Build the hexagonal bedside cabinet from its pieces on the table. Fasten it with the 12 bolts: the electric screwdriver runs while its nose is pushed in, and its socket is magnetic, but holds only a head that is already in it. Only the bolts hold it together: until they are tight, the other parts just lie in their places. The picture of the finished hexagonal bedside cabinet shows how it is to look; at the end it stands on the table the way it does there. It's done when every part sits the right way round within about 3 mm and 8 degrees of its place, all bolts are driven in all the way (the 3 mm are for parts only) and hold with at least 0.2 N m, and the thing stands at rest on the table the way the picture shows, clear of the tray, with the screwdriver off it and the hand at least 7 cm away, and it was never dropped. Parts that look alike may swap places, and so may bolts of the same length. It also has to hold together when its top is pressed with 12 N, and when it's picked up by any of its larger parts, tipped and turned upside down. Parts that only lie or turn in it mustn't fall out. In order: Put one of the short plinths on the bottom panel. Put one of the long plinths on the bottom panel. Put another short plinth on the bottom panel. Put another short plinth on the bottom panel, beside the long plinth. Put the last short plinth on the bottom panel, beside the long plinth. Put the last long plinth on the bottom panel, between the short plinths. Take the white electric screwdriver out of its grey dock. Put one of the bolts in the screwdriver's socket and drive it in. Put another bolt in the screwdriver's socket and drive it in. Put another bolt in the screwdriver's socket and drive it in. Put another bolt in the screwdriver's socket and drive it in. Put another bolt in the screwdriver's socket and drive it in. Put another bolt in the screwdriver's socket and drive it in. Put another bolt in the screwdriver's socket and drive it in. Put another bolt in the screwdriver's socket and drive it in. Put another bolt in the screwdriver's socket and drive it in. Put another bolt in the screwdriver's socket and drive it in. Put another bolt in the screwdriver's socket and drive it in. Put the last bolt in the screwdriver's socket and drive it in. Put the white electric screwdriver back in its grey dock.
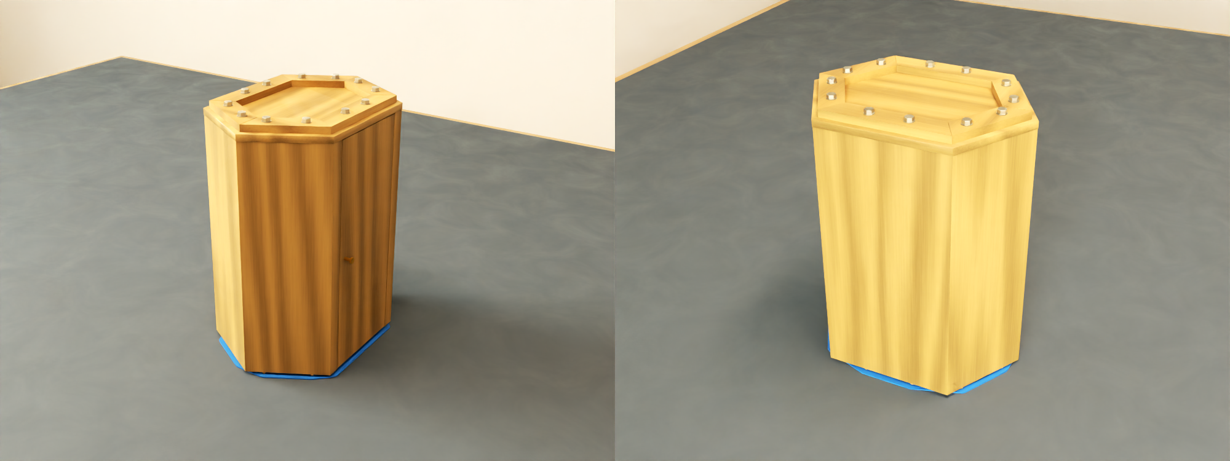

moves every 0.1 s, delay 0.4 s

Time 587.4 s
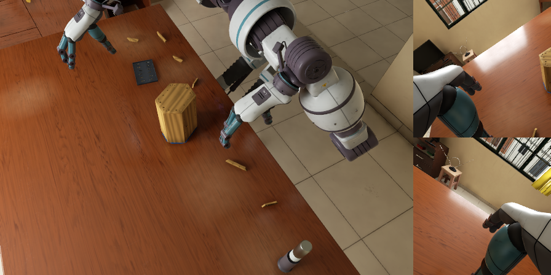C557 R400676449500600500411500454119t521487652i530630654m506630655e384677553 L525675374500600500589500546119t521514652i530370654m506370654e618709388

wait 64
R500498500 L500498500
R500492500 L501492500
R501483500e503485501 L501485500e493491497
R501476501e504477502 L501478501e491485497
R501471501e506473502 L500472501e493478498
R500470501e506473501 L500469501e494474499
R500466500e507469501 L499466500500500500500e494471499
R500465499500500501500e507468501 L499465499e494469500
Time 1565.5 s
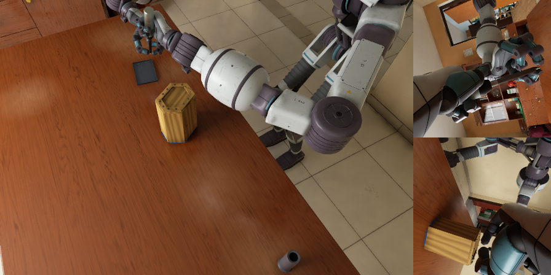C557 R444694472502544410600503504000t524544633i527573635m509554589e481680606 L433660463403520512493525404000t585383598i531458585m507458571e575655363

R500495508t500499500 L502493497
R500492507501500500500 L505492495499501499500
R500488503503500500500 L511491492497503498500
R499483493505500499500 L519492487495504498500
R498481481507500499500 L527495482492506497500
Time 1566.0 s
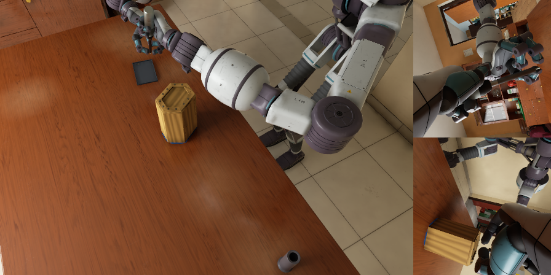C557 R445694473502544410600503504000t524544633i527573635m509554592e481680607 L434659462403519512493526404000t585383598i531458585m507458571e575654363

R498479468509501499500 L534501479490508496500
R498478457511501499500 L538506478489509495500
R499479450512502499500 L538511478489509494500
R498481447512503499500e480476445 L535514480489509495500
R498484448512503499500 L529517483490508495500
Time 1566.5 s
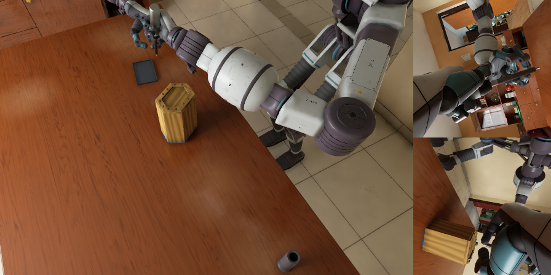C557 R444687472503549413600502504000t524543633i527573635m509554593e479676604 L441656458404522515489519402000t585383598i531458585m507458571e582652359

R497486451512503500500 L521519488492507496500
R498490457511504500500 L513518493494505496500
R498492465509504501500 L507516496496503497500
R499495476506503501500 L503511498497502498500
R500497486504502501500 L501507500
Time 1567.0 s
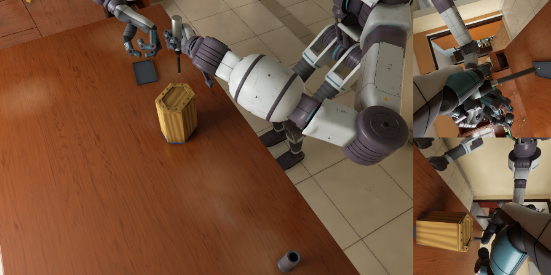C557 R443678448502566425600499501000t524543633i527573635m509554593e469666578 L459662448408532524475501403000t585383598i531458585m507458571e597652353

R501498493 L500502501
hold
R500501500
hold
R500500500 L501500500500500499500
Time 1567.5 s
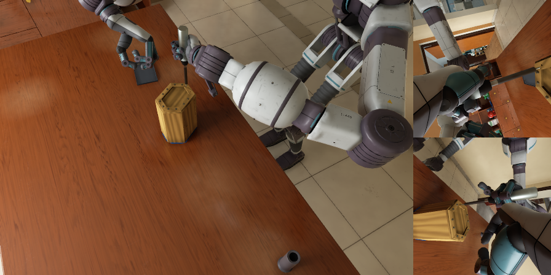C557 R442675432498576435600500497000t524543633i527573635m509554593e466658559 L463669445411536527469496405000t585383598i531458585m507458571e599653352

hold
hold
L500499500
hold
hold
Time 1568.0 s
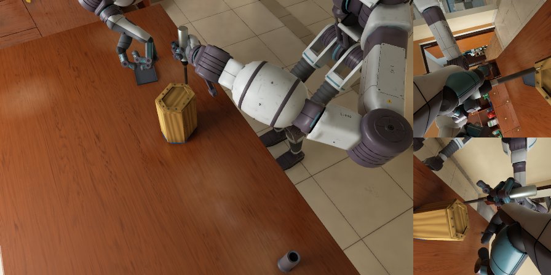C557 R442675431498576435600500496000t524543633i527573635m509554593e466657558 L463670446411537527469496405000t585383598i531458585m507458571e599653352

hold
hold
hold
hold
hold
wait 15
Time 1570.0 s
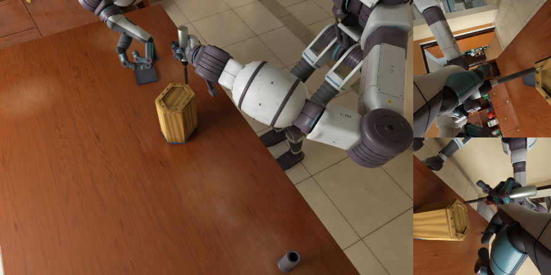C557 R442675431498576435600500496000t524543633i527573635m509554593e466657558 L463670446411537527469496405000t585383598i531458585m507458571e599653352

hold
hold
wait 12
R500501502500499501500t500501500 L500500500
R499503505500498502500t500503499i500498499m500500498 L500501500
R498506511501497505500t501505498i501496498m500499496 L500502500
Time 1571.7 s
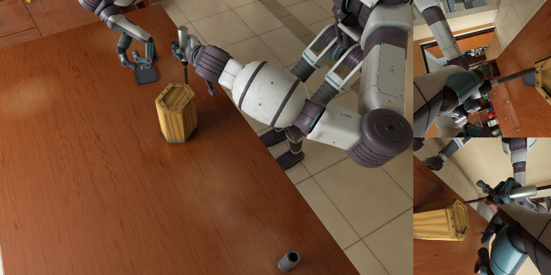C557 R442675431498576435600500496000t524543633i527573635m509554593e466657558 L463670446411537527469496405000t585383598i531458585m507458571e599653352

R497510517502495508500 L501503500
R496514522502492511500i500497499m500500496
R494517526502490514500t499497502i499502502m500501504
R494518528503488515500m500500503 L501500500
R494518529504488515500m500500503 L500500501
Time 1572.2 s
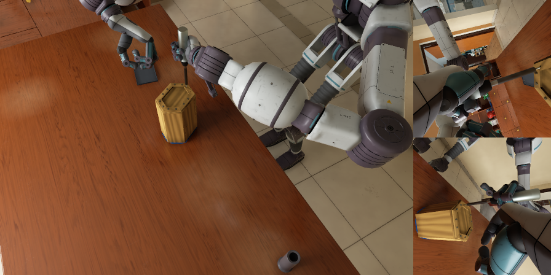C557 R442677434496577436600505500000t525547631i528571634m509553590e466657560 L463670446411537527469496405000t585383598i531458585m507458571e599654352

R494518528504487514500m500501502
R494518529504487513500 L500500500
R494519530505486512500
R494521530506486512500
R493521529506486512500
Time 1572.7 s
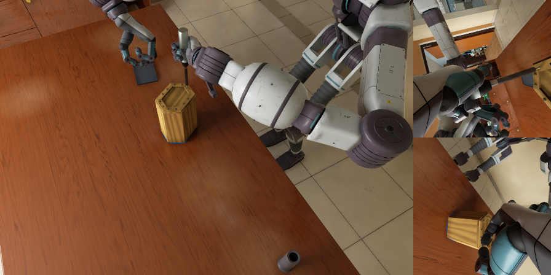C557 R438686448489577437594529519000t524545633i527572635m509554592e466657569 L463671446411537527469496405000t585383598i531458585m507458571e600654352

R492520529507486512500 L500500500
R493519529507485511500e502494515
R494518529507485510500
R494519529508485509500
R493519529509485508500
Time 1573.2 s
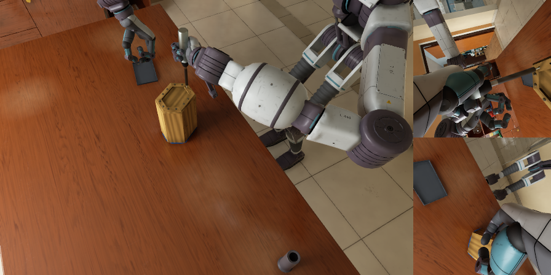C557 R435696463487579440577546544000t524544633i527572635m509555593e467657579 L463671446411537527469496405000t585383598i531458585m507458571e599654352

R492519529509484508500 L500500501
R492520529509484508500 L499500500
R493521529509484507500
R493521529510485506500 L500499499
R493521528510485505500 L502500499
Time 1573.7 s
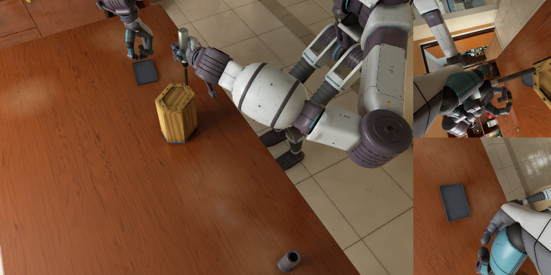C557 R431707479489584448554550568000t524544633i527572635m509555593e469655586 L463671446411537527469496405000t585383598i531458585m507458571e599654352

R493521527511484505500 L502500500
R493521527511484504500
R493521528511485504500 L500500502
R493522528512485503500 L499500502
R493523528513485503500 L499500501
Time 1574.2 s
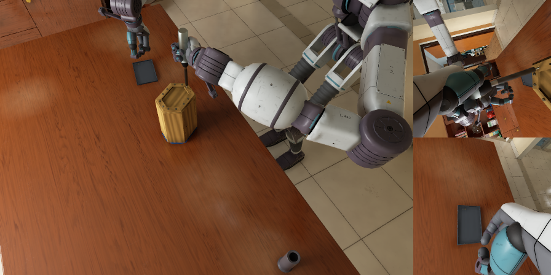C557 R427718494493591459526541587000t524544633i527572635m509555593e470655592 L463672446411537527470496405000t585383598i531458585m507458571e599654352

R492523527513486502500e500498503 L500500499
R492523527513486501500
R492523526513486501500
R493523524512487500500
R495522520511490500500
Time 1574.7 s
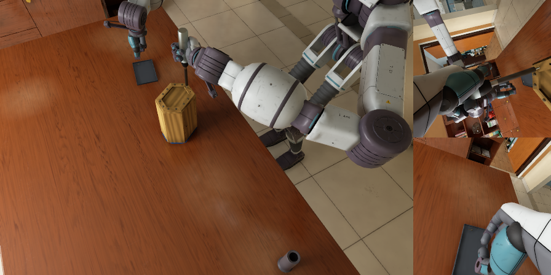C557 R423730509497597477498523597000t524544633i527572635m509555593e471656596 L463672446411537527469496405000t585383598i531458585m507458571e599654352

R496520515509492500500
R498515509506494500500
R499511505503497500500
R500505502501499501500 L501499500
hold
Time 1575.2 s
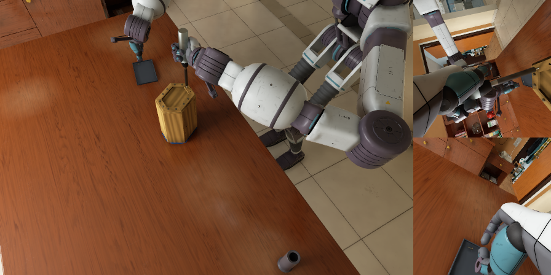C557 R420741522500600497476503597000t524544633i527572635m509555593e472656597 L463672446411537527469496405000t585383598i531458585m507458571e599655352

hold
R500500500
hold
hold
hold
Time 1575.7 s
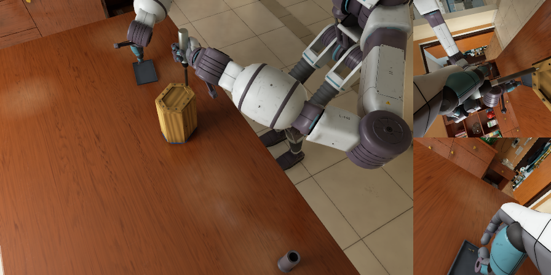C557 R419745524500600501472499596000t524544633i527572635m509555593e472658596 L463672446411537527469496405000t585383598i531458585m507458571e599655352

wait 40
R500502500502500500500
R499507500505499501500
R499512499507498502500
R498517497508497502500e495504481
R498518498508498502500e495500479
R499514499505499502500e496496484
R500508500
R501505500500503500500
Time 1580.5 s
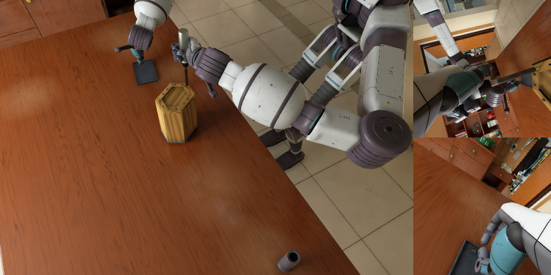C557 R419748525498600507471493595000t524544633i527572635m509555593e471659593 L463672446411537527470496405000t585383598i531458585m507458571e599655352

R501502499499507500500e498499493
R500500496499512500500e496494487
R499500495497516500500e495491483
R499500495495519499500e496489485
R499500497494519499500
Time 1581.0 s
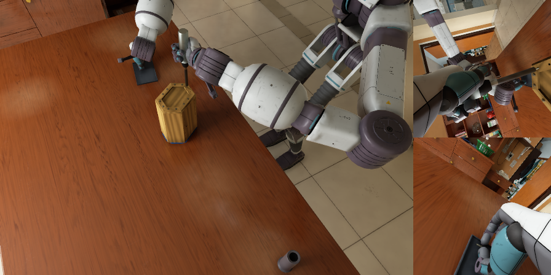C557 R418754524496599514470485594000t524544633i527572635m509555593e469659586 L463672446411537527470496405000t585383598i531458585m507458571e599655352

R500501497493519499500
R499501497494519500500
R498500496496519500500
R499500495498519500500e498501491
R499500496499517500500e497495488
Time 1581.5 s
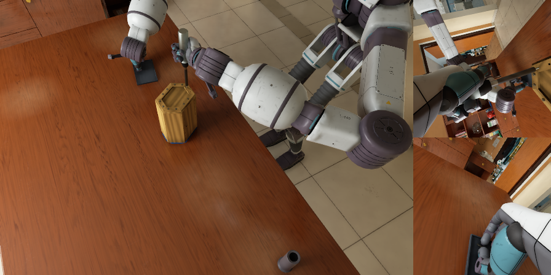C557 R418754522500600509498491600000t524544633i527572635m509555593e467655580 L463672446411537527470496405000t585383598i531458585m507458571e599655352

R499498497500513500500e497492490
R499494499500507500500
R501491501t500501500
R500483502t501503499i501498499m500500498e500488504
R502481501t501505498i501496498m500499496e500483502
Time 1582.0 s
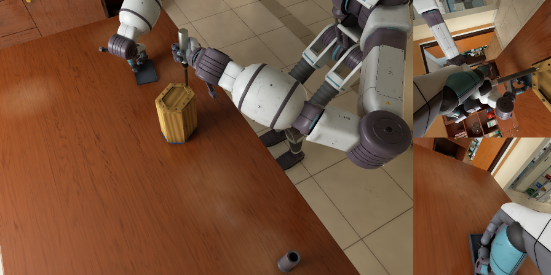C557 R418755520501600502531498595000t524544633i527572635m509555593e467657577 L463672446411537527469496405000t585383598i531458585m507458571e599655352

R502482501i501496498e499482501
R501488501t500499501i500501501m500500502
R501495501i499502502
hold
hold
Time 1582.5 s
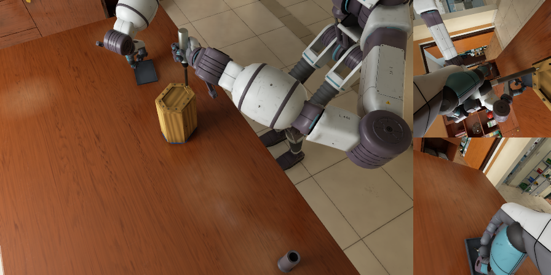C557 R418749520501600502537498593000t524547632i528570634m509554591e467652577 L463672446411537527469496405000t585383598i531458585m507458571e599655352

R500500500
hold
hold
hold
hold
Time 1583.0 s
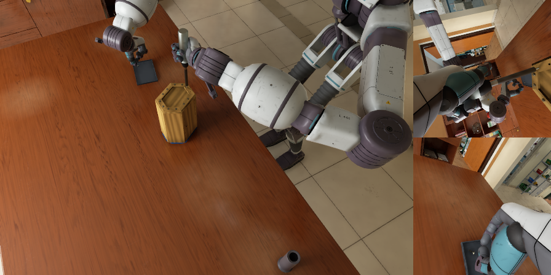C557 R418745520501600502536498593000t524546633i527571635m509554593e466649577 L463672446411537527469496405000t585383598i531458585m507458571e599655352

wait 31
L500500500
L500502500
L500505500
L500507500
L501508500
hold
L500505500
hold
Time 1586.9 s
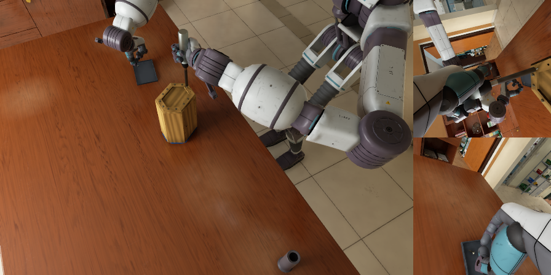C557 R418745520501600502536498593000t524546633i527571635m509554593e466649577 L463673446411537527469496405000t585383598i531458585m507458571e599655352

hold
hold
hold
hold
hold
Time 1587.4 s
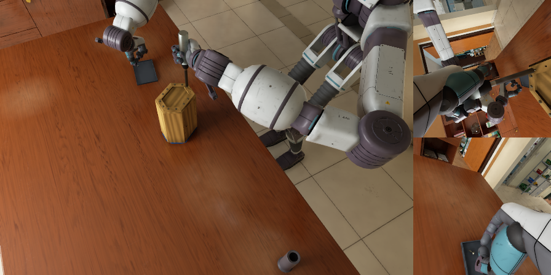C557 R418745520501600502536498593000t524546633i527571635m509554593e466649577 L463674446411538527470496405000t585383598i531458585m507458571e599655352

Le501515501
Re499497499
R499501500500501500500
R497503500500503500500 L500503500
R496510501500504500500
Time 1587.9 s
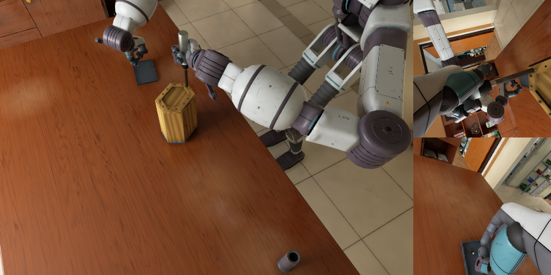C557 R418745520501600502536498593000t524546633i527571635m509554593e466649577 L463674446411538527470496405000t585383598i531458585m507458571e599655352

R495516501500505500500
R494518502500506500500
R495516502500505500500
R497513501 L501504500
R499509500 L501504500
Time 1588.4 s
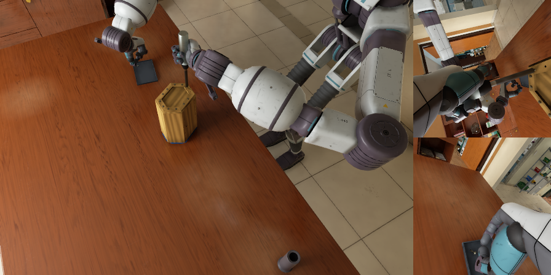C557 R417748521501600502540498592000t524546633i527571635m509554593e466651575 L463674446411538527470496405000t585383598i531458585m507458571e599659353

hold
R499501500
L500504500
R500501500
Rt500499500
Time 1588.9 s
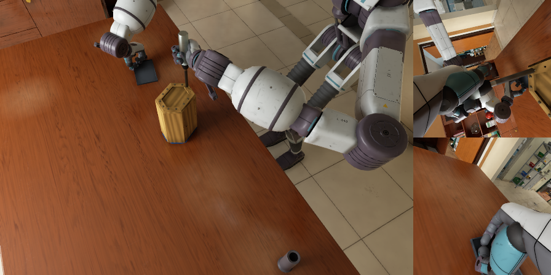C557 R416755521501600502545498589000t524546633i527571635m509554593e466654573 L463674446411538527470496405000t585383598i531458585m507458571e599659353

L500504500
hold
L500505500
Rt500499501i500501500
R499502500
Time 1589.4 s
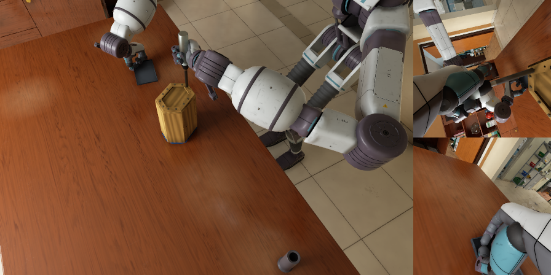C557 R416755521501600502545498589000t524546633i527570635m509554593e466654573 L463675446411538527470496405000t585383598i531458585m507458571e599659353

R499503500i500500501
Rt500503500i500496500
Rt500504500i500495500
Rt500504500i500495500 L500505500
R500503499t500499500i500499500
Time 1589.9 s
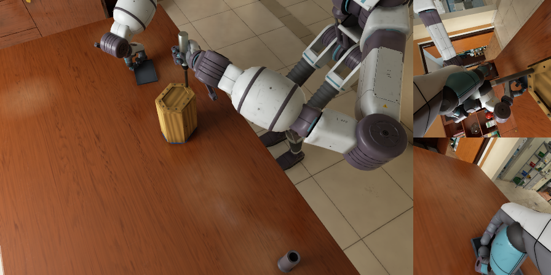C557 R416755521501600502545498589000t524546633i527571635m509554593e466654573 L463675446411538527470496405000t585383598i531458585m507458571e599659353

Rt500502499i500498499m500500498
Rt501504498i501496498m500499496
R500502499t501505498
Ri501496498m500500496
Rm500500496 L500505500
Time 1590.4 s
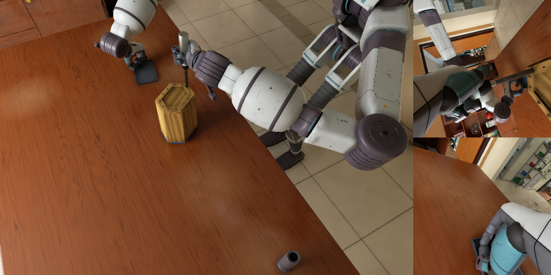C557 R416755521501600502545498589000t524549633i528567635m509554593e466654573 L463675446411538527470496405000t585383598i531458585m507458571e599659353

R499503500m500500496
Rm500500496
Rm500500496
Rm500500496
Rm500500497 L500505500
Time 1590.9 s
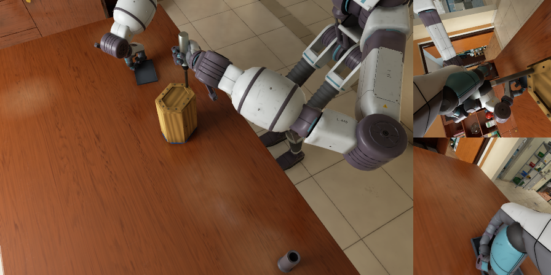C557 R416755521501600502545498589000t524550633i528566635m509554587e466654573 L463675446411538527470496405000t585383598i531459585m507458570e599659353

Rm500501497
hold
Rm500502499
hold
hold
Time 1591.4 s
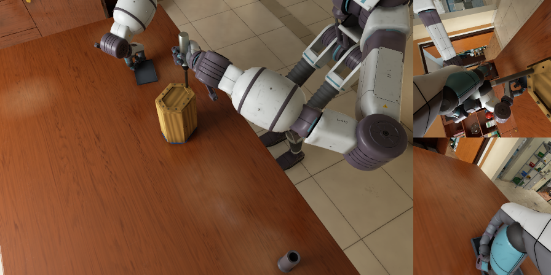C557 R416755521501600502545498589000t524550633i528566635m509554581e466654573 L463675446411538527470496405000t585383598i531458585m507458571e599659353

Re506527511
hold
R500503502
Rt500502499i500498499
Rm500499502
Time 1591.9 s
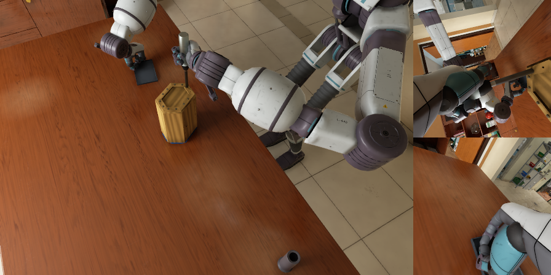C557 R416755521501600502545498589000t524550633i528566635m509556579e466654573 L463675446411538527470496405000t585383598i531458585m507458571e599659353

Rm500499503
Rm500499503
hold
Rm500500501
Rm500500501
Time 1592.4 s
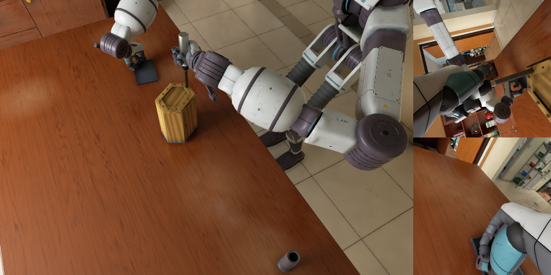C557 R415755521501600502545498589000t524550633i528565635m509556579e467661575 L463675446411538527470496405000t585383598i531458585m507458571e599659353

hold
hold
hold
L501504500501500501500
R500500500 L504502498502500504500
